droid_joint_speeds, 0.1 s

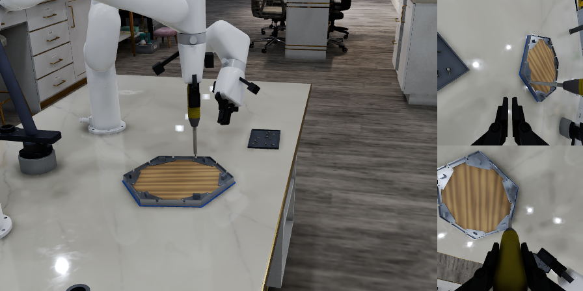R joints 70 26 -25 89 12 67 -157, 435 122 200, -1 0 -100, -35 94 0, 34. L joints -28 14 20 130 46 56 -67, 489 262 97, -3 -67 -74, -44 -66 61, 6. Camera 814 -1153 620, -22 89 -39, 97 23 -2

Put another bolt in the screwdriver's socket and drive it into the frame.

[0.00, 0.01, 0.01, 0.00, 0.00, -0.01, 0.00, 1.00, 0.39, 0.17, -0.18, -0.38, -0.52, -0.15, 2.17, 0.91]
